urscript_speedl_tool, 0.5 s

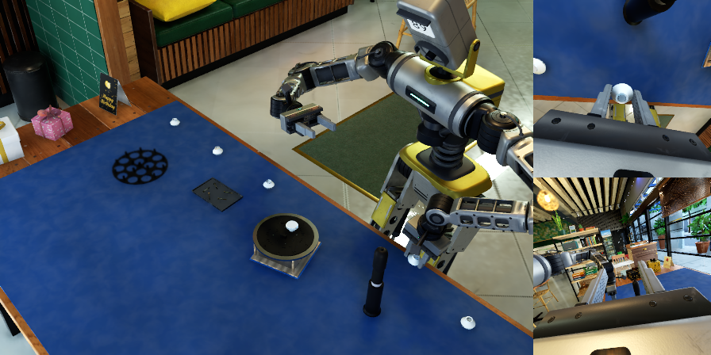R 136 879 1262, 49 -19 -85, -86 0 -50, 54. L 383 1157 1066, -10 98 16, -65 -19 74, 36. Base. Camera 1280, -1 64 77, 100 1 0

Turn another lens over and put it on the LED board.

speedl(in_tool([0.000, 0.000, 0.000, 0.00, 0.00, 0.00]), a=5) # right
rq_move(129) # right
speedl(in_tool([0.005, 0.151, -0.173, -0.62, -0.11, 0.07]), a=5) # left
rq_move(179) # left
set_base([0.000, 0.000, 0.000])
